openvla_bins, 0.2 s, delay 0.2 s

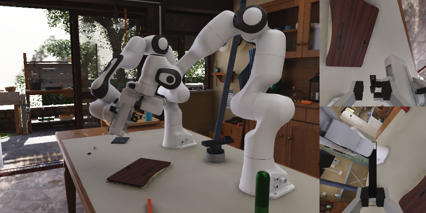R -121 60 1300, 82 18 -54, -35 91 -24, 11. L -101 39 1239, -32 92 22, -94 -34 6, 27. Camera 487, -1 -99 -14

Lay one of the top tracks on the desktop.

128 128 128 128 128 128 0 128 128 128 128 128 128 66
